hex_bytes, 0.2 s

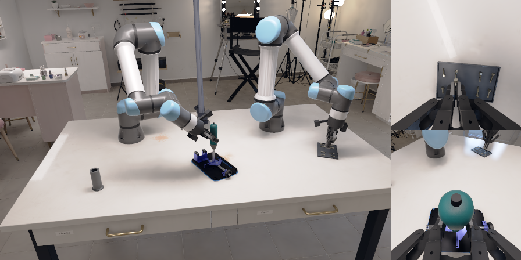R 60 626 1204, 63 67 39, 53 0 -85, 35. L 647 725 1305, -10 99 4, 24 -2 97, 3. Camera 785, -1 44 90, 100 3 0

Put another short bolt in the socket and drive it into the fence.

7FF7FF7FF800800800B4F9D16C37FE7D799B83AFFF
